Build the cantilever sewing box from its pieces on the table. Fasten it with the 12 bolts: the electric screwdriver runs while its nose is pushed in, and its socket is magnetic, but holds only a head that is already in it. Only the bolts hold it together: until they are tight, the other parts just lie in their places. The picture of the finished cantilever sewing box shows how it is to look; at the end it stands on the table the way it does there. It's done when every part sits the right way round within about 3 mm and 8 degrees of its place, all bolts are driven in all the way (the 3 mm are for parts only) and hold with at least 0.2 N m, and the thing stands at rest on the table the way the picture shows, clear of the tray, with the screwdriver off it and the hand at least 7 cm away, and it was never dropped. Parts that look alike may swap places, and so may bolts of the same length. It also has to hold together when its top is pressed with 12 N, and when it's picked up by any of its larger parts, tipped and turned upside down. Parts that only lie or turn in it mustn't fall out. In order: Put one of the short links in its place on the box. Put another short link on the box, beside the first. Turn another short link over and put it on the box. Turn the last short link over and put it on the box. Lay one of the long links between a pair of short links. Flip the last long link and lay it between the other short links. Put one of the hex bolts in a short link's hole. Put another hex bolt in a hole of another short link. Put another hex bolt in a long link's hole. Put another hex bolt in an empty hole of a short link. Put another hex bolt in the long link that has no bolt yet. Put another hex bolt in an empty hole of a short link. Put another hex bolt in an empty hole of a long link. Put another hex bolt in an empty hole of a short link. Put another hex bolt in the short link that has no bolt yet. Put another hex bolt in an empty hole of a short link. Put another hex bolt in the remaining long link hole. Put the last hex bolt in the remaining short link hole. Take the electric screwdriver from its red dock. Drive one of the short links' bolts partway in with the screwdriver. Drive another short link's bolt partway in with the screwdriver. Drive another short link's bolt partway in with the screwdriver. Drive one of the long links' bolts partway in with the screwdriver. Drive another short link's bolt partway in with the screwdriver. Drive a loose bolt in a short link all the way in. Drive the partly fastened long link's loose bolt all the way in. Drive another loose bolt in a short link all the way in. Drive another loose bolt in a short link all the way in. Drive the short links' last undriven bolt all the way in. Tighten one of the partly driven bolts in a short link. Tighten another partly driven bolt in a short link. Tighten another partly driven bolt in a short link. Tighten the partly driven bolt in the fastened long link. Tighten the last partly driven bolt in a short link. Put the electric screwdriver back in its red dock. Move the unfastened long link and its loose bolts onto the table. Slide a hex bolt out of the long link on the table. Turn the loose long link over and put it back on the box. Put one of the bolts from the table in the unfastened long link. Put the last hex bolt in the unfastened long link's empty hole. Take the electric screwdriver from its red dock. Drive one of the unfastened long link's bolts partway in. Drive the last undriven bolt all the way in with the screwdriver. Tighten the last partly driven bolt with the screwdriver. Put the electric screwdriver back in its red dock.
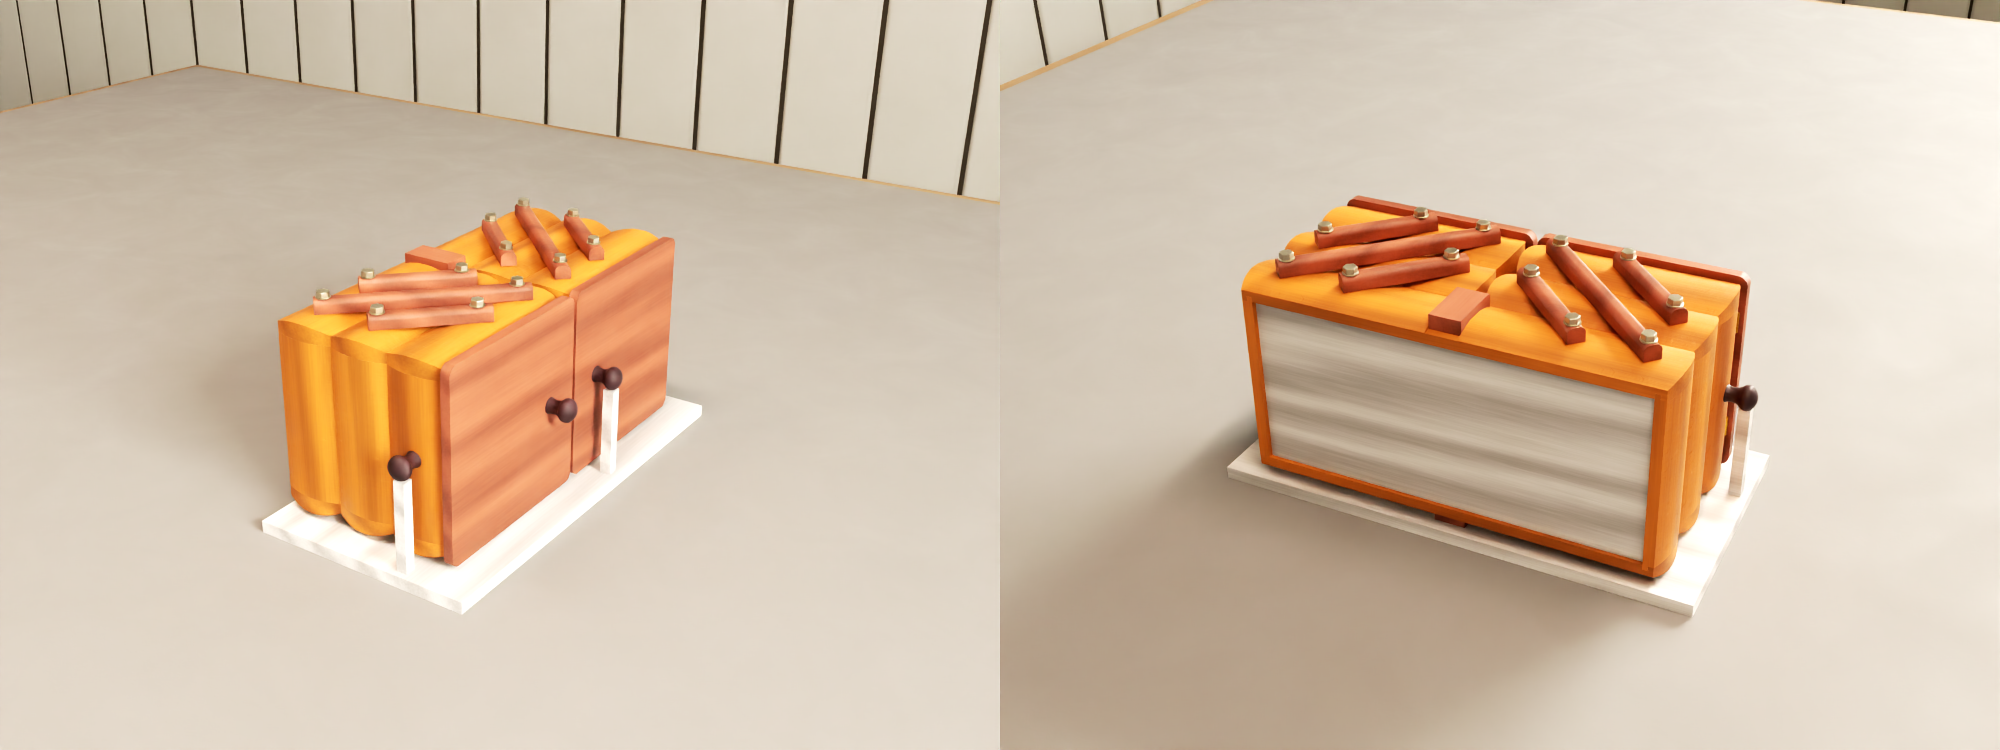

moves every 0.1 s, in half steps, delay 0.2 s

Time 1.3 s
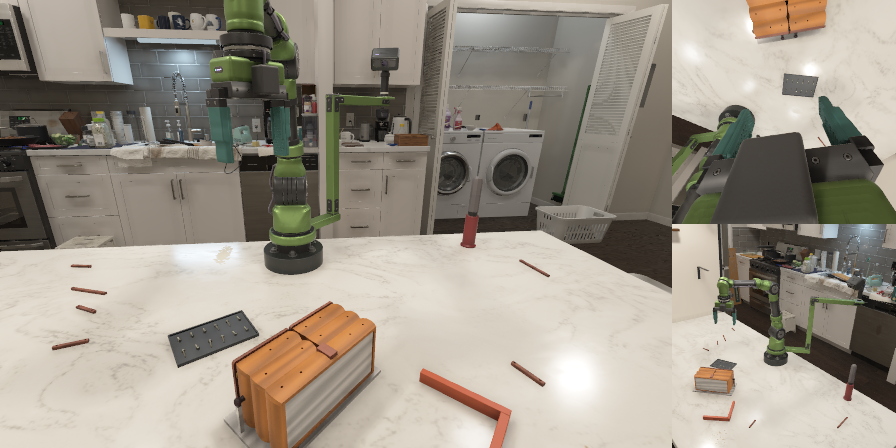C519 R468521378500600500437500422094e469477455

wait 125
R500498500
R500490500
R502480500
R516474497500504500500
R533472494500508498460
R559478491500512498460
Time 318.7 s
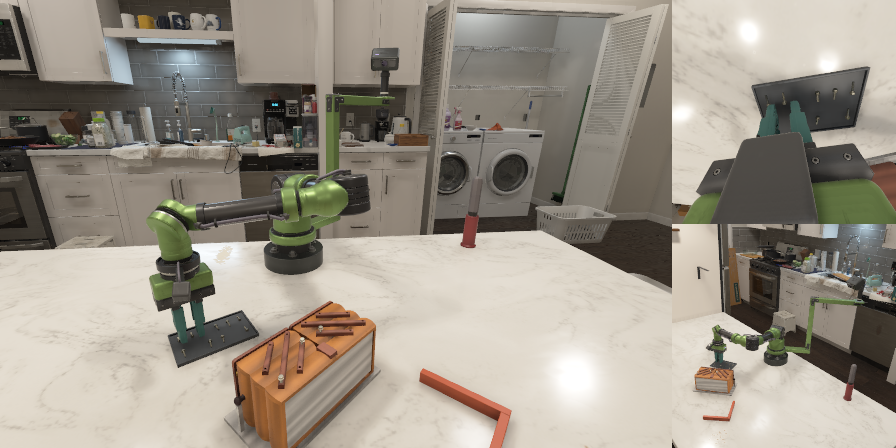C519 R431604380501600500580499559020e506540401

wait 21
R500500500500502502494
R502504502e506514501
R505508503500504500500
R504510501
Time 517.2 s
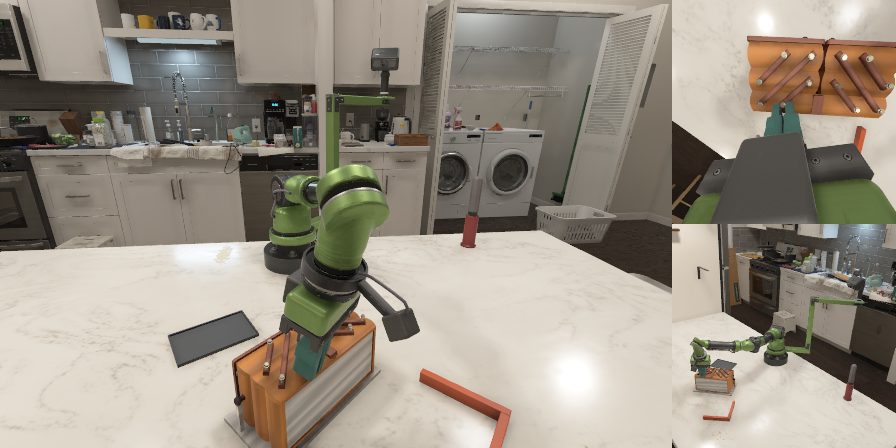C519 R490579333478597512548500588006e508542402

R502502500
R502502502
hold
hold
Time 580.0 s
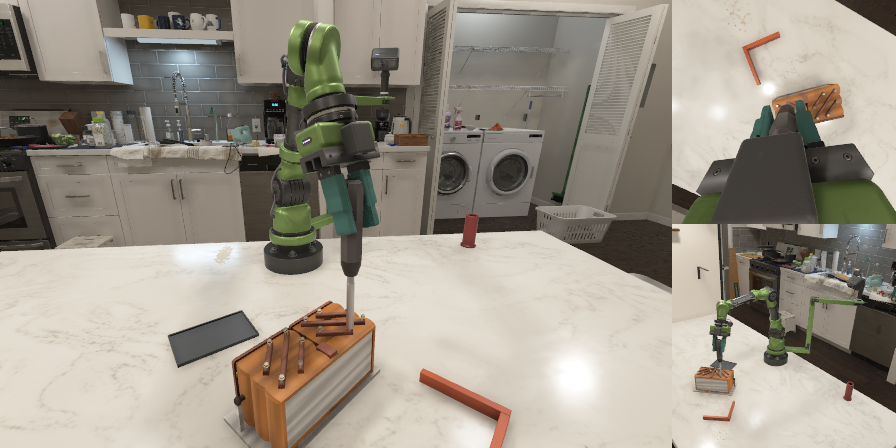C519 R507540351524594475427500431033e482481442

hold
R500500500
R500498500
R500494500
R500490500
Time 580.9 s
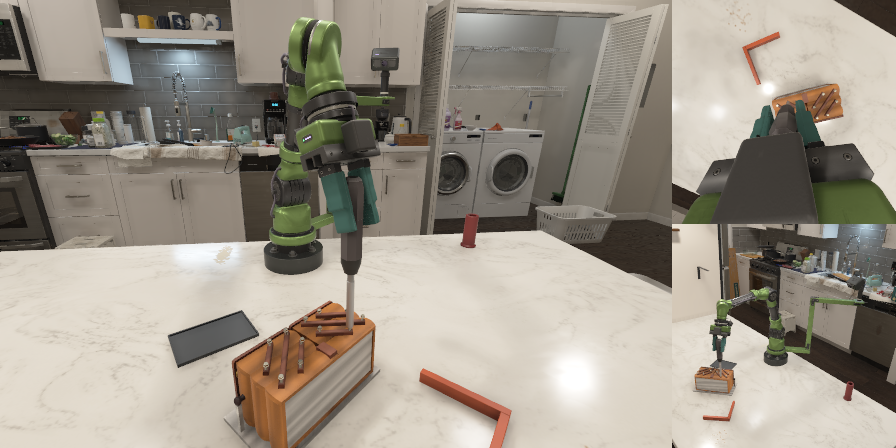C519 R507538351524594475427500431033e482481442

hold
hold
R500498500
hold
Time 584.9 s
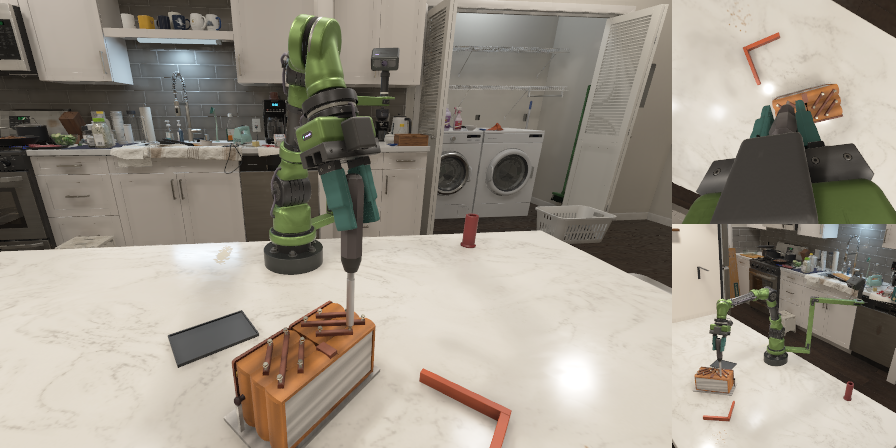C519 R507538351524594475427500431033e482481442

R520490523
R524494528
R516500521
R508506511
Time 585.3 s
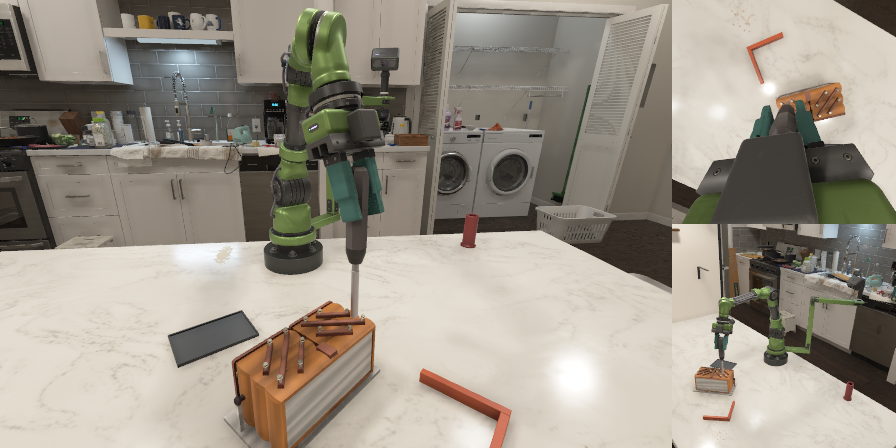C519 R509536354524594475427500431033e481480445

R503506504
R502504502
R500502502
R500502500
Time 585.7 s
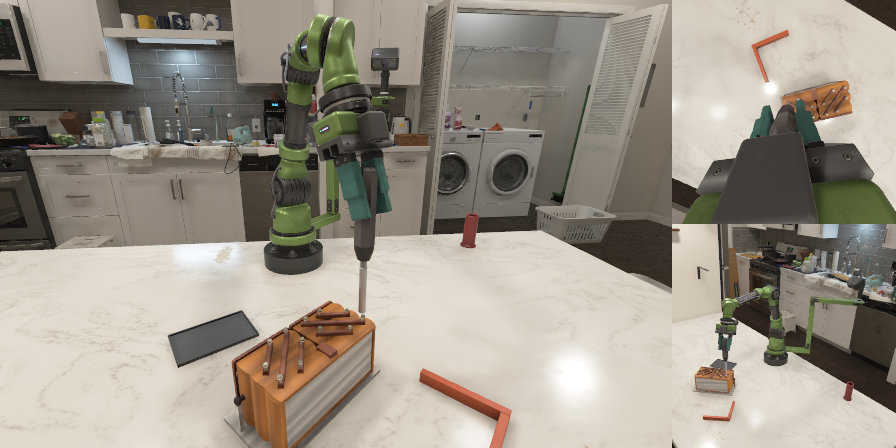C519 R511537357524594475427500431033e481480447

R500502500
R500502500
hold
hold
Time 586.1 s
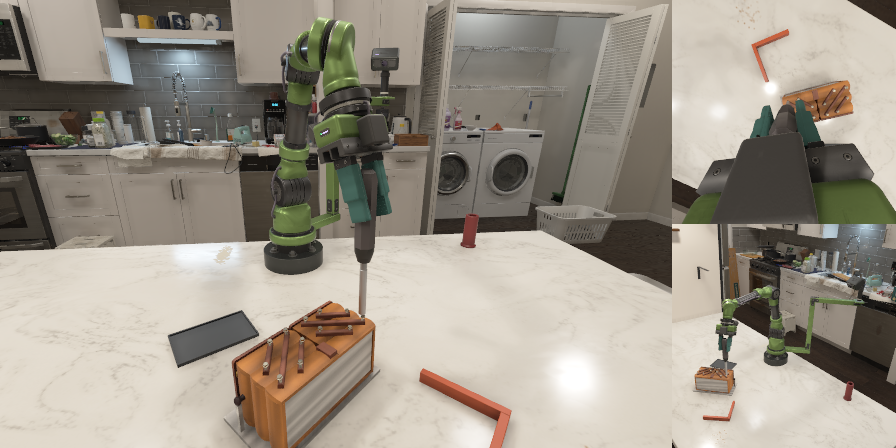C519 R512538357524594475427500431033e481480447

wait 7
R500500500
R502504500
R502508498
R502512500
R498516502
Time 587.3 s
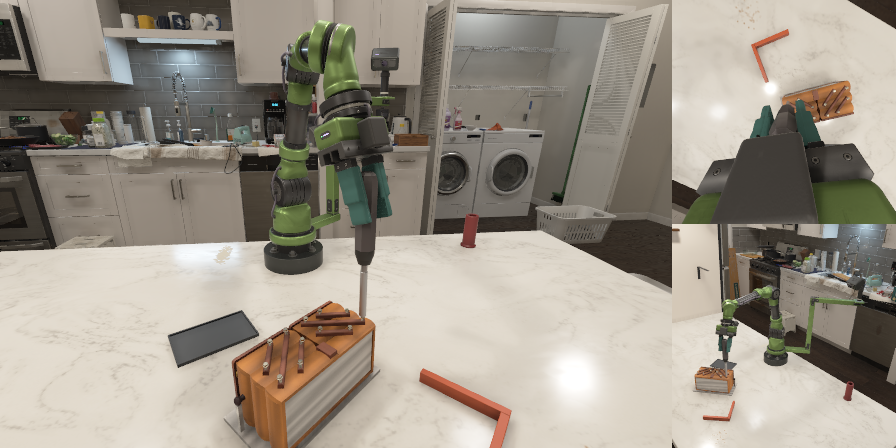C519 R512538356524593474428500431033e481480447

hold
R500502500
hold
R500502500
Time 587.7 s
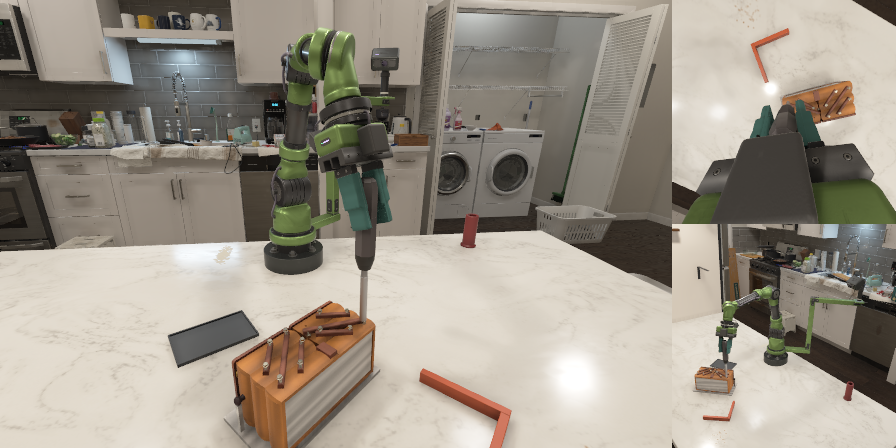C519 R512540357524594475427500431033e481480447

R498496500
R498492500
hold
R500494500
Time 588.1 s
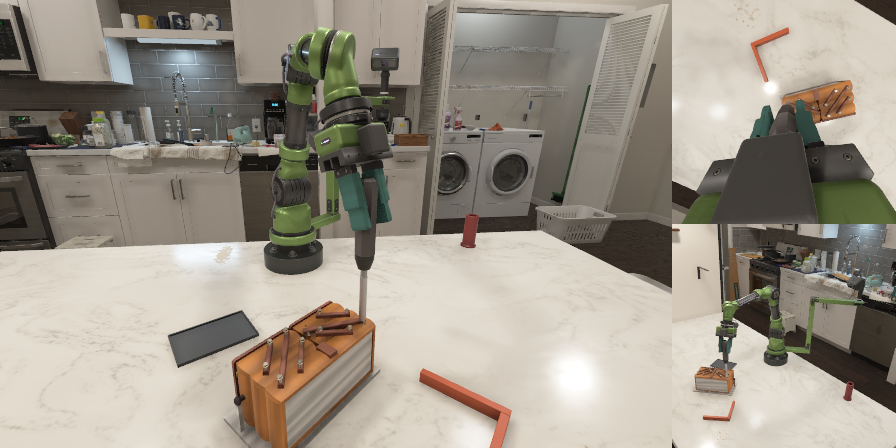C519 R512540357524594475427500431033e481480447

hold
hold
hold
hold
hold
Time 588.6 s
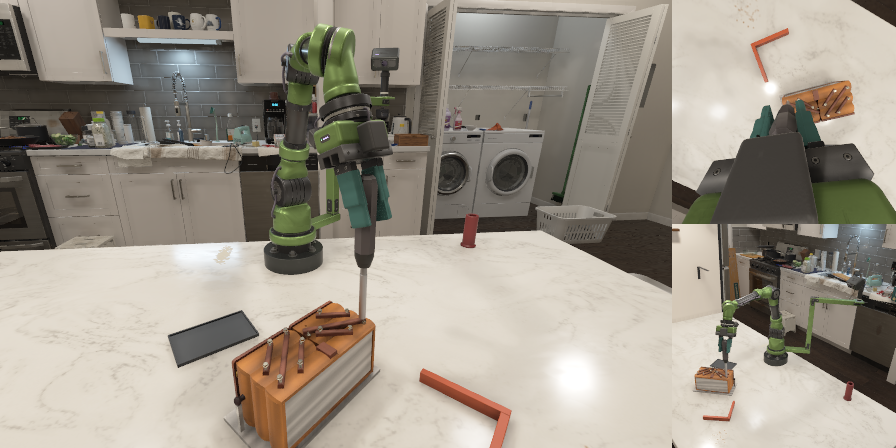C519 R512539357524594475427500431033e481480447

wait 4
R500500498
hold
R502500500
hold
R501498504
R496498503
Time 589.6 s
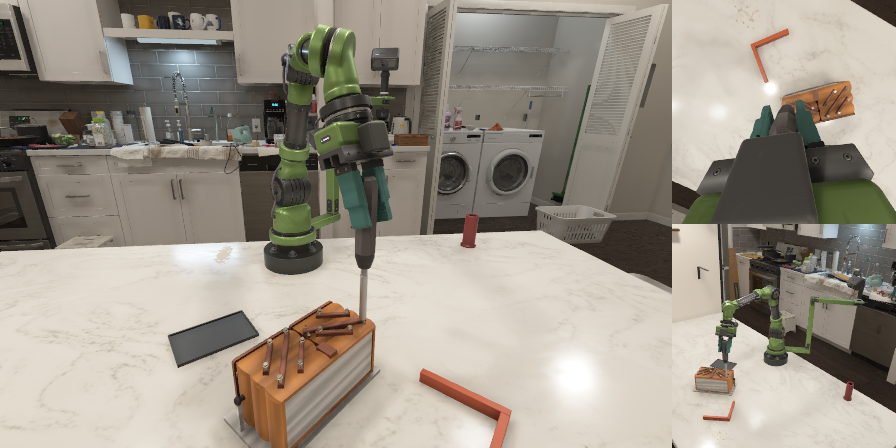C519 R512540356524594475427500431033e481480447

R496498501
hold
R500498498
R502498498
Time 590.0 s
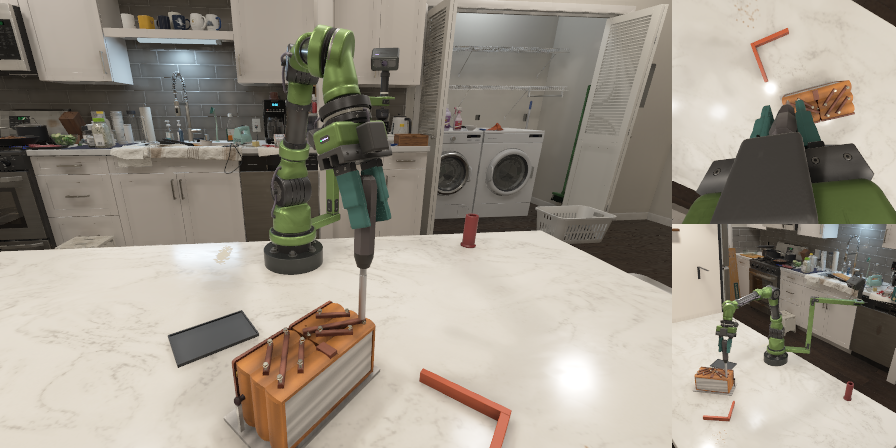C519 R511540357524594475428500431033e481480447

R504498499
R503498504
R501498504
R498500502
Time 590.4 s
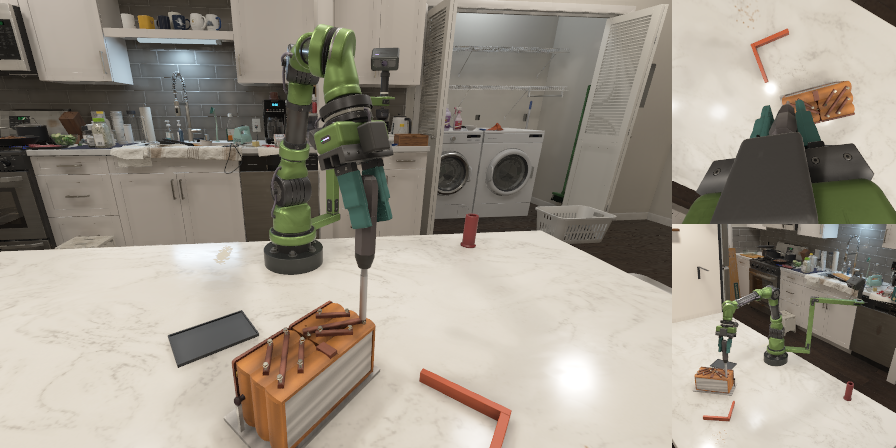C519 R512539357524594475427500431033e481480447

R498502500
R500504498
R500506498
R500506500
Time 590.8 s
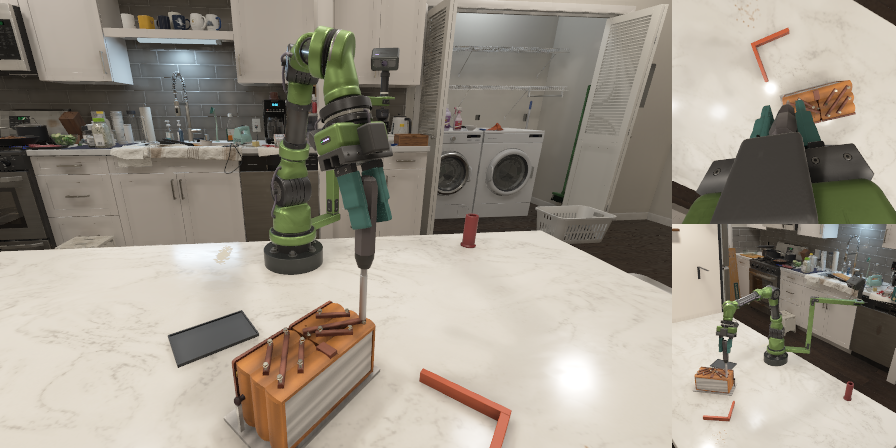C519 R512540357524594475427500431033e481480447

hold
hold
R498506502
hold
R500506500
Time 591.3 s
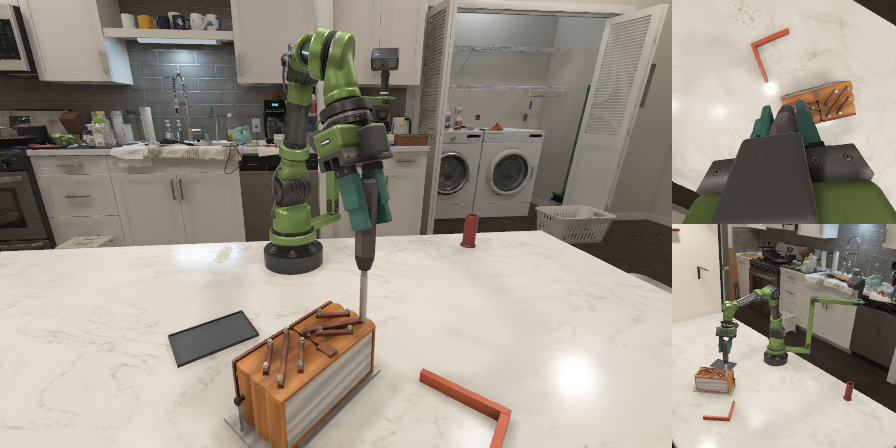C519 R512540357524594475427500431033e481480447

hold
hold
hold
hold
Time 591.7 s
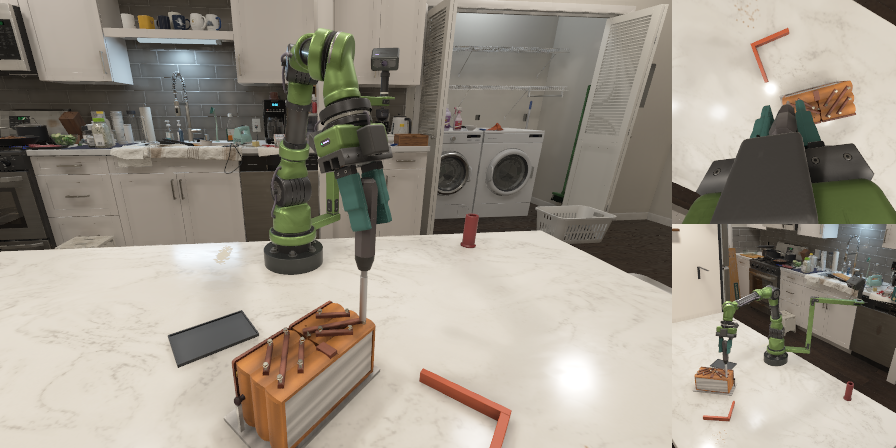C519 R512540357524594474427500431033e481480447

R500506500
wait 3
R500508500
hold
R498504500
R500500500
R498500498502500500500
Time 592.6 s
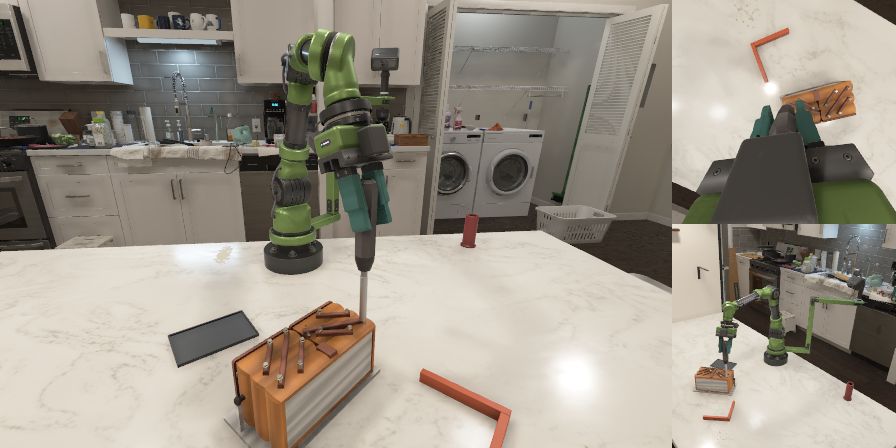C519 R512541357524594475427500431033e481480447

R497502494504500497500
R497502494504500499500
R506502497501500506500
R509500502497500507500
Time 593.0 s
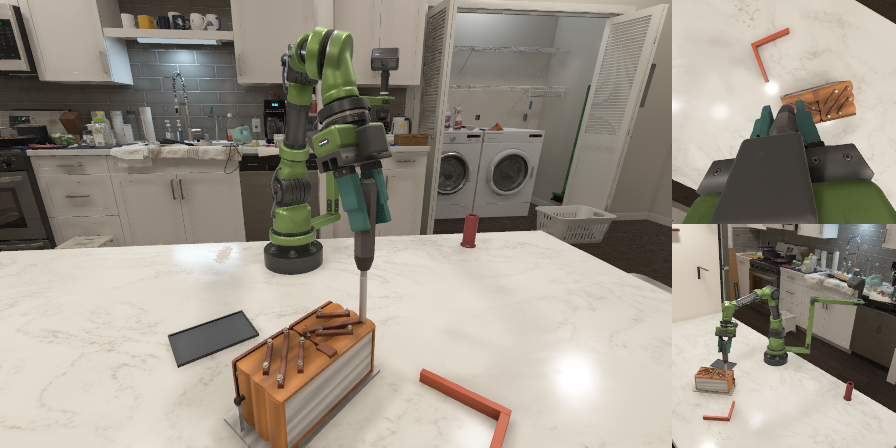C519 R511540356525594476428502431033e481480446

R504500509494500503500
R498500511493500497500
R493500505497500494500
R494500499501500494500
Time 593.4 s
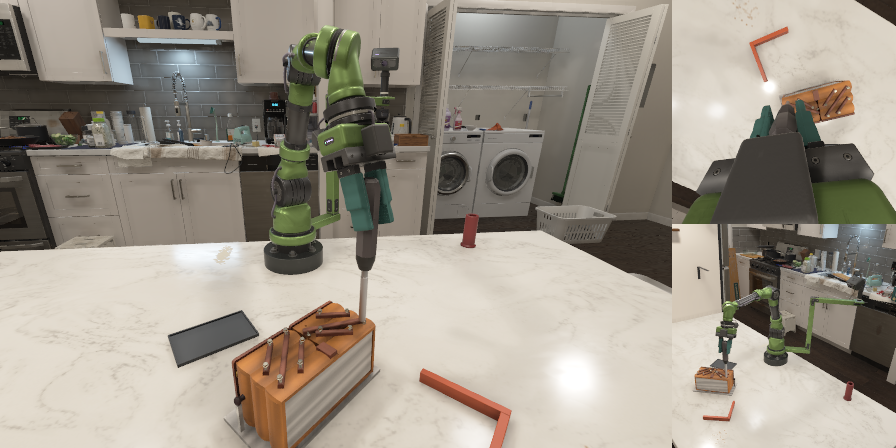C519 R512540357522594474427498431033e482480447

R499498496504500499500
R503496495
hold
hold
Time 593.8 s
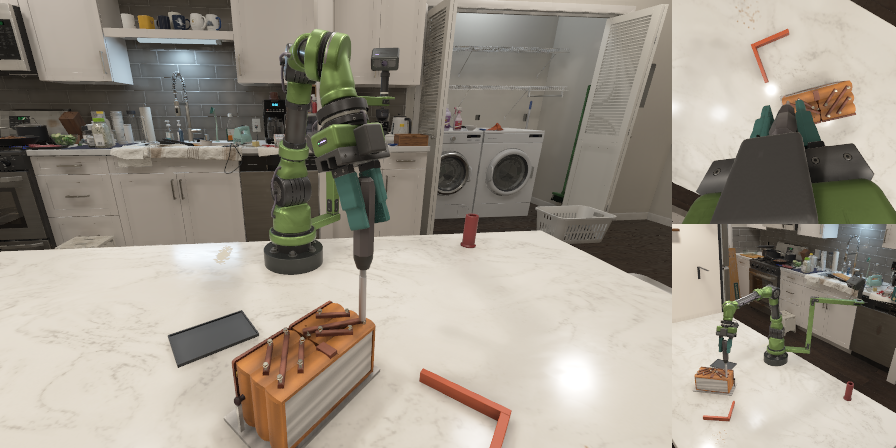C519 R512540357524594475427500431033e481480447

hold
hold
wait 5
R500496498
R500492498
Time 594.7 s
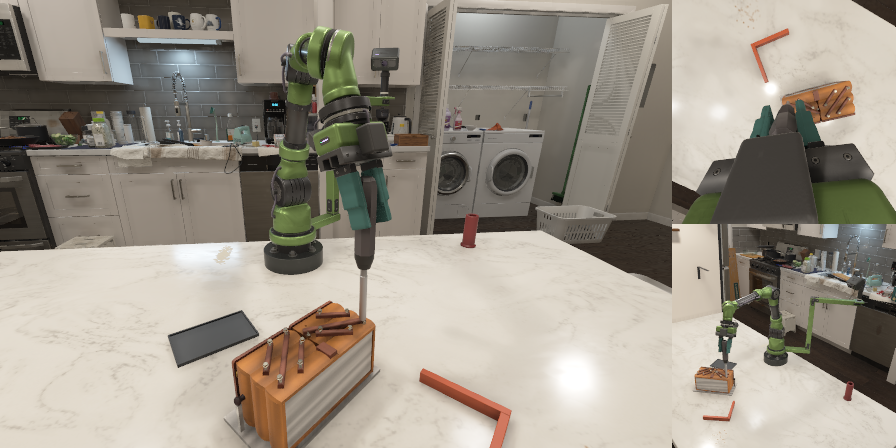C519 R512540357524594474427500431033e481480447

R500490500
hold
hold
hold
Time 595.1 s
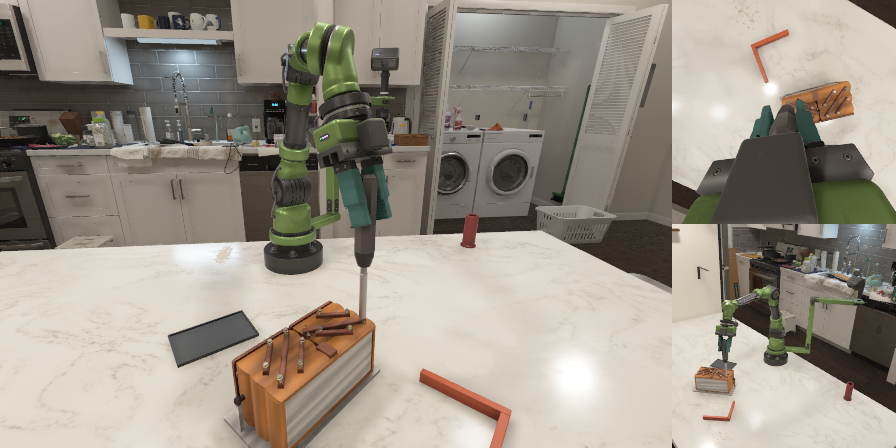C519 R512539356524594474427500431033e481480447

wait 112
R500494500
R498488500
R493480497500502502500
R486476488502506502500
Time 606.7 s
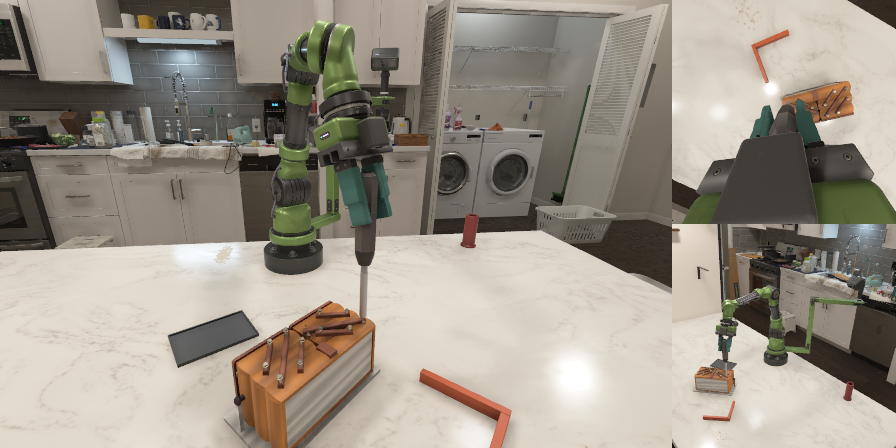C519 R512538357524594475427500431033e481480447

R468478471503510504500e514510477
R449480457503512504500
R438490451503514504500
R434502449503516506500
